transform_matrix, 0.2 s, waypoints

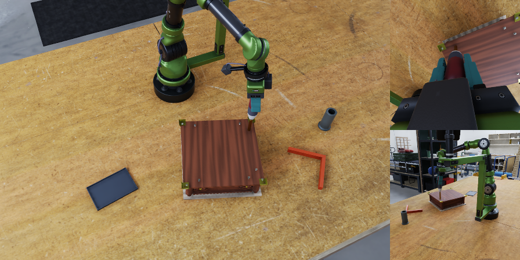R 367 139 235, 10 12 -99, 85 -53 2, 34. Camera 943 -341 1097, -53 24 -81, 41 91 1
matrix: 0.519 0.850 0.095 0.367 0.841 -0.527 0.118 0.139 0.151 0.019 -0.988 0.235; gripper: 0.034

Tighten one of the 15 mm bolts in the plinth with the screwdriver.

matrix: 0.521 0.849 0.085 0.366 0.841 -0.528 0.118 0.139 0.145 0.010 -0.989 0.231; gripper: 0.025
